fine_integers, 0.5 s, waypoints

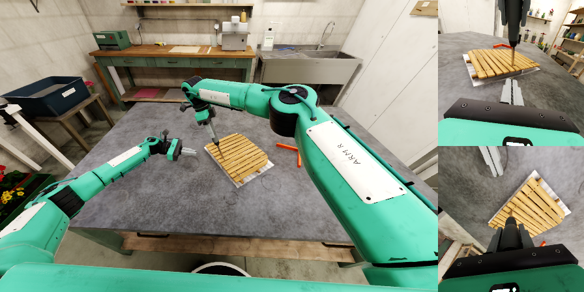R 661 62 178, -16 -34 -93, 99 -9 -13, 34. L 644 159 60, 0 -98 -19, -100 0 0, 2. Base. Camera 138 7 599, 72 4 -69, 5 -100 0
66142,6154,17815,21563,20102,-5309,3444,64406,15860,5974,13464,-13464,11118,167,0,0,0

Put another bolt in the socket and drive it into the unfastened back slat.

66455,6692,19312,21365,19887,-5727,2451,64404,15833,5975,13465,-13467,11116,0,-2,2,1
